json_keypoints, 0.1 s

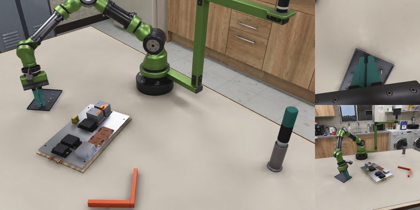R 456 -181 27, 6 22 -97, 97 -25 0, 6. Camera 781 890 757, -54 -60 -59, -74 67 0
{"arm": {"points": [448.6, -208.2, 143.5, 443.0, -178.2, 26.7, 468.2, -184.7, 26.7]}}

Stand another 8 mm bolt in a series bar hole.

{"arm": {"points": [448.1, -208.2, 139.0, 445.5, -178.9, 22.3, 465.0, -184.0, 22.3]}}
